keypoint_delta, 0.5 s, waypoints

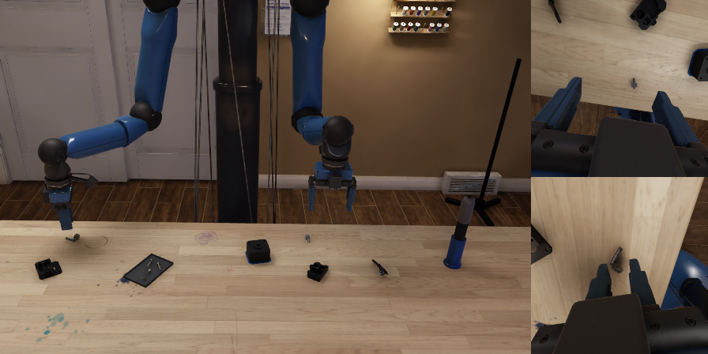R -547 817 1195, 0 100 0, -26 0 97, 26. L 197 722 1165, 0 100 0, -100 0 -2, 94. Base. Camera 877, 1 48 88, 100 -3 0

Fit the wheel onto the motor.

R498514498475499504526499494 L500500500
